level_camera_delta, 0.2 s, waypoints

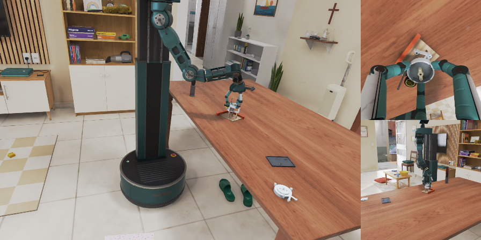R 393 531 1376, 0 100 0, -69 0 -73, 50, tips 0 -34 152, 29 16 151, -28 16 151. Base. Camera 627, 3 44 90, 100 -8 0

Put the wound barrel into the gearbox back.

R500508500500500500485t500519493i477487490m522487491 B500500500
